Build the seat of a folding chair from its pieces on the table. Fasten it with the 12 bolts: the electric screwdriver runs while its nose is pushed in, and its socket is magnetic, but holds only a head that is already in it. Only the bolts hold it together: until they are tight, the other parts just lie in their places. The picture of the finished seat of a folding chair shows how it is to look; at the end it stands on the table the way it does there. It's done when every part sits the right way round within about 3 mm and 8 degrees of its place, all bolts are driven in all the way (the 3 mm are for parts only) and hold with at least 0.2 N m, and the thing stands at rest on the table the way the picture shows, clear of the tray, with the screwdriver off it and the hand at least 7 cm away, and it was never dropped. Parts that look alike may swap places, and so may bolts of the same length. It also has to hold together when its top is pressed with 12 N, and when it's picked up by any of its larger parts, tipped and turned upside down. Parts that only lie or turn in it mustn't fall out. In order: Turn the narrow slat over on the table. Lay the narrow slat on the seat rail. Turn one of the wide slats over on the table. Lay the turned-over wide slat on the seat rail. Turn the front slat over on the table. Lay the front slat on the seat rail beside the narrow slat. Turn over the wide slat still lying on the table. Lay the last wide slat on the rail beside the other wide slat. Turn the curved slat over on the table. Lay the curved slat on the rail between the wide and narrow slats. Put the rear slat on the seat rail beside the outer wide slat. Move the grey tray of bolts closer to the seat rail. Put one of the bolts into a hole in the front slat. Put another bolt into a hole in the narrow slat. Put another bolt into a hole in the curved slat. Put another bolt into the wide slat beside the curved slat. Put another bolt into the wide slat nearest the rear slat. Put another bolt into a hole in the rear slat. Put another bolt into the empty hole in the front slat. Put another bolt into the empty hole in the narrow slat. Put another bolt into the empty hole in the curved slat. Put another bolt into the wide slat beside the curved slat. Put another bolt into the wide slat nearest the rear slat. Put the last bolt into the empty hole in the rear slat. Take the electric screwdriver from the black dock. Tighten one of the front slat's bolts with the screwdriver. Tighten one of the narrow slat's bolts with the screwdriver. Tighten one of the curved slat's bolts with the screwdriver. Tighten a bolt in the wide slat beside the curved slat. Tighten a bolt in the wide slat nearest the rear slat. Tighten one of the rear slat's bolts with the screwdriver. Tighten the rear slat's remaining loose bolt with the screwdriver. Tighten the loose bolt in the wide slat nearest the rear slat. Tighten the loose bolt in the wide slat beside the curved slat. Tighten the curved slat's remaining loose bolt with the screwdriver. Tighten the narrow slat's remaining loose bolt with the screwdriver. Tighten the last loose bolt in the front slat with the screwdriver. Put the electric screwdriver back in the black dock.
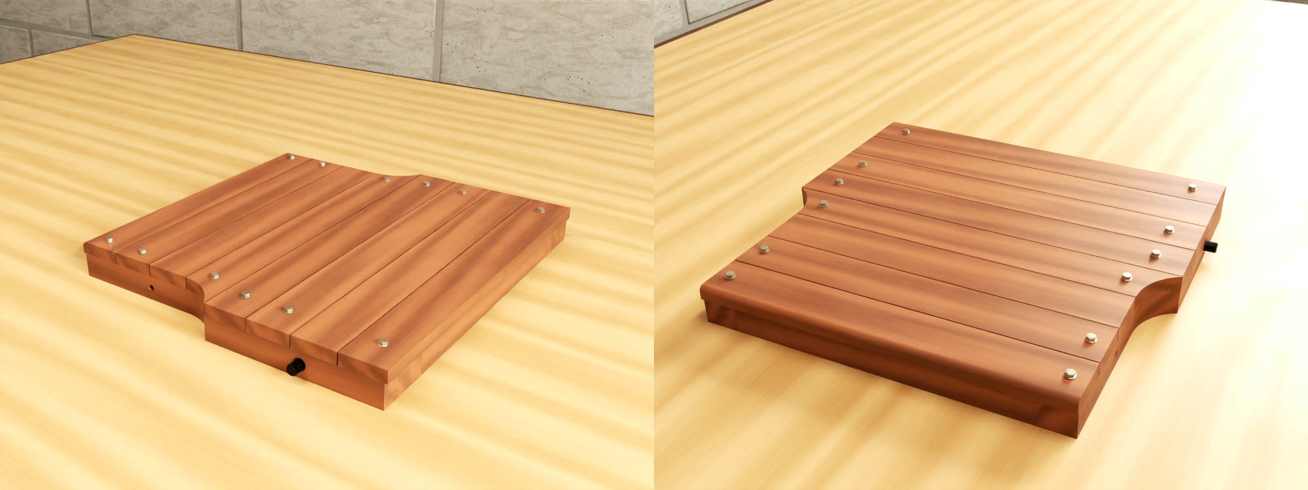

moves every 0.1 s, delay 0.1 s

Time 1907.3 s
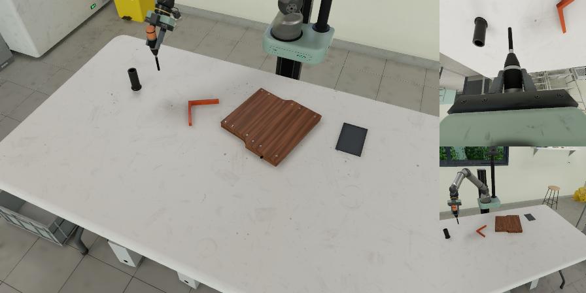C551 R423715554464575444584500446036e511655645

R450495509500518501500
R454496508500517501500
R464497506500513501500
R477496503500509501500
R489497502
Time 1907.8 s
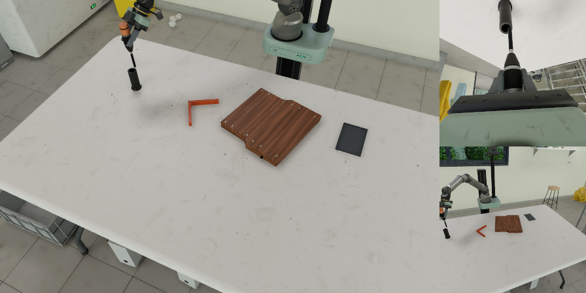C551 R396713559448575459562500422036e503666631

hold
R500499500
hold
hold
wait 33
R500504500
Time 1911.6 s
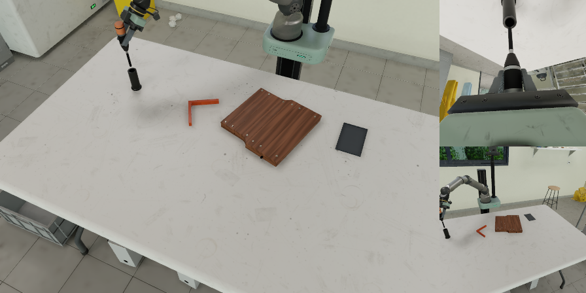C551 R391712560445574462558501418036e502669629

R500514500
R499526500
R499536500
R499539500e493508504
R500533500
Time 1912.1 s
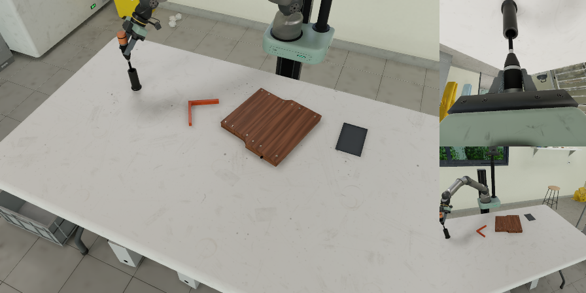C551 R391725560445574462558501418036e501670630

R501525500
R501518499
R501514500
R501510500
R501508500
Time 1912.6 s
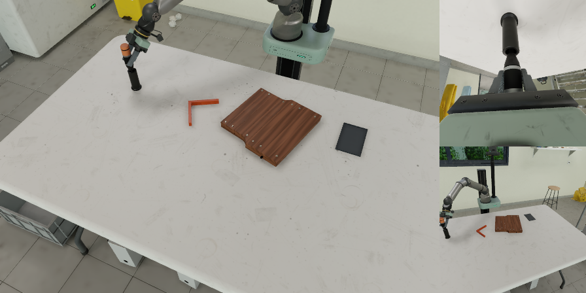C551 R391737559445574462558500418036e498673630

R501507500
R500504500
hold
hold
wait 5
R499501499499501500524
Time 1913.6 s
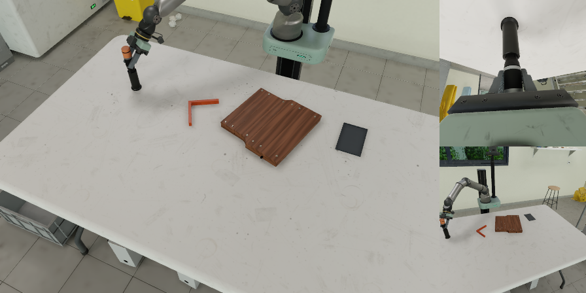C551 R391740559445575462558501418036e498674630

hold
R500501499500500500500
hold
R503497501500500500506
R508489505
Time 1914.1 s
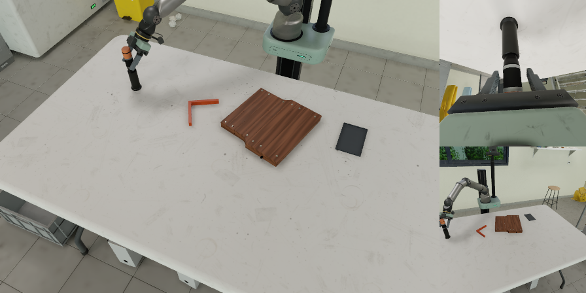C551 R391740559445575462557500418066e498674630

R514478510500500500509
R519469514
R521464514500500500504
R519463513
R515468510
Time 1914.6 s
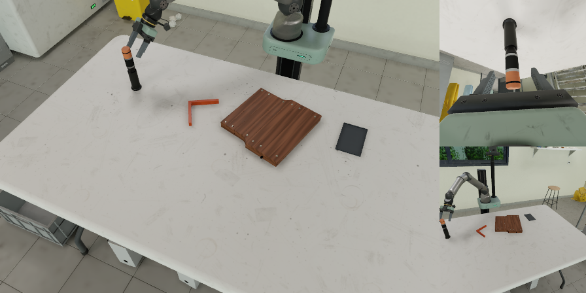C551 R400725565445574462557500418079e506662635

R510476507
R506486504
R502495502
hold
hold
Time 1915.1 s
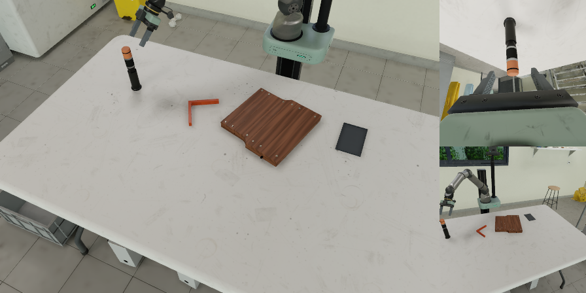C551 R404716568445574462557500418079e512655639

hold
hold
hold
hold
hold
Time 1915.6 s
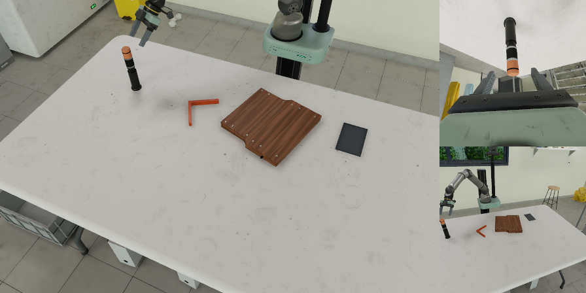C551 R404716568445574462557500418079e512655639

hold
hold
hold
hold
hold
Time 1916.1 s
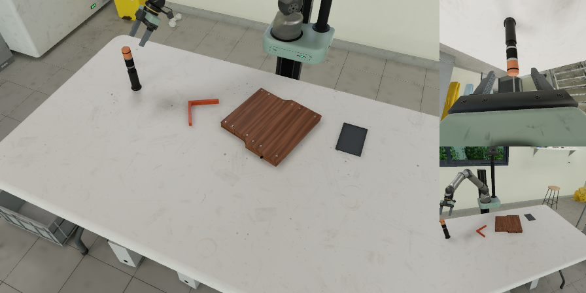C551 R404716568445574462557500418079e512655639

done
